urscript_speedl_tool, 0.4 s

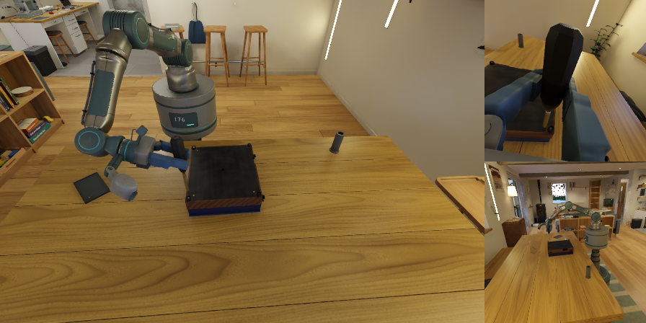R -164 451 492, 96 28 -1, -2 1 -100, 31. Base. Camera 1467, 1 67 75, 100 -2 0

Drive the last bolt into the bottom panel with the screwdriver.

speedl(in_tool([-0.016, -0.019, -0.179, -0.64, 0.11, 0.11]), a=5)
rq_move(254)
set_base([0.000, 0.000, 0.000])
